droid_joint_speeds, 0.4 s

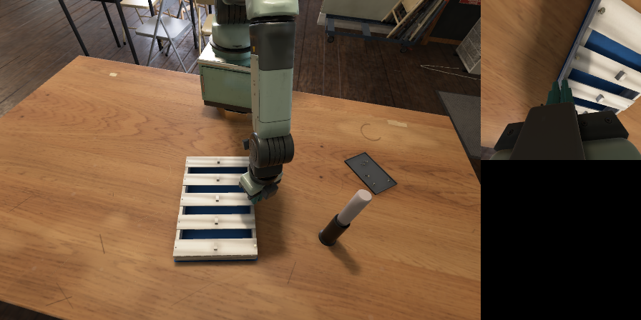R joints -22 54 1 101 -6 30 -20, 443 142 68, -5 -6 -100, 73 -68 0, 6. Camera 777 154 651, -61 -11 -79, -22 97 4

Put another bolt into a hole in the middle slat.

[0.00, 0.04, 0.00, -0.01, 0.00, -0.03, 0.00, 1.00]
